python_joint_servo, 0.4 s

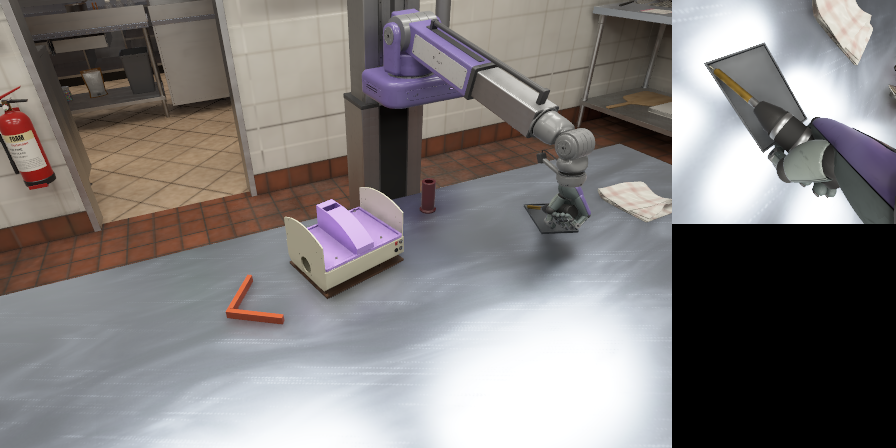R joints -6 76 203 -1 -68 -79, 722 46 27, 6 -60 -80, 14 80 -59, 0, tips 36 65 102, 19 31 75, 6 29 74, -8 26 68, -19 29 64. Torso joints 682. Base. Camera 1469 -780 711, -80 27 -53, 35 93 -6
arm.servo_j([-0.113, 1.325, 0.203, -0.011, -1.195, -1.378])
arm.gripper.move(0.000)
arm.move_thumb(0.036, 0.065, 0.102)
arm.move_index(0.019, 0.031, 0.075)
arm.move_middle(0.006, 0.029, 0.074)
arm.move_ring(-0.008, 0.026, 0.068)
arm.move_little(-0.019, 0.029, 0.064)
torso.move(0.682)
base.move(0.000, 0.000, 0.000)

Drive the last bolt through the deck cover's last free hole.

arm.servo_j([-0.114, 1.324, 0.200, -0.007, -1.196, -1.379])
arm.move_thumb(0.034, 0.071, 0.098)
arm.move_index(0.020, 0.031, 0.056)
arm.move_middle(0.005, 0.029, 0.072)
arm.move_ring(-0.009, 0.027, 0.056)
arm.move_little(-0.015, 0.030, 0.062)
